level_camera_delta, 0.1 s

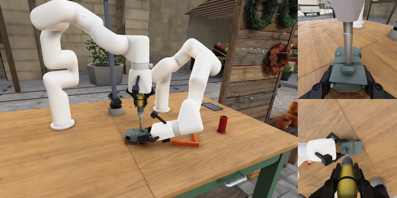R -31 261 706, 2 100 0, -99 2 15, 31. L -12 436 704, -93 34 14, 15 0 99, 62. Camera 480, 1 33 94, 100 -3 0

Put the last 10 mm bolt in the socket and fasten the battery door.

R497503500500500502469 L500500500500500500491
